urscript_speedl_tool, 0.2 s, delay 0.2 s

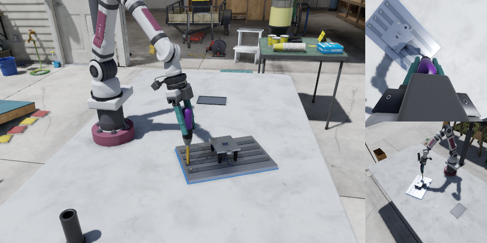R 7 440 796, 22 96 -16, -60 0 -80, 33. Camera 1355, -1 46 89, 100 3 0

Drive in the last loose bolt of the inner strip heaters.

speedl(in_tool([0.001, -0.001, 0.002, 0.00, 0.00, 0.00]), a=5)
rq_move(180)
